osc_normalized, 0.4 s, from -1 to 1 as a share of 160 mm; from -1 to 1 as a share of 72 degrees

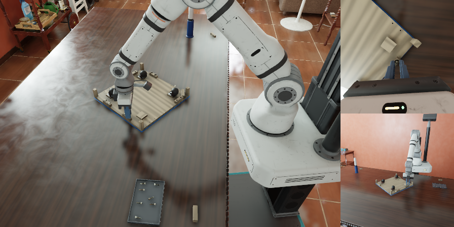R 573 -150 44, 0 0 -100, 7 100 0, 13. Base. Camera 486 645 776, -7 -73 -68, -99 10 0

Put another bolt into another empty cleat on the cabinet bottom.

[0.002, -0.005, 0.009, -0.001, -0.001, 0.371, 0.77, 0.000, 0.000, 0.000]
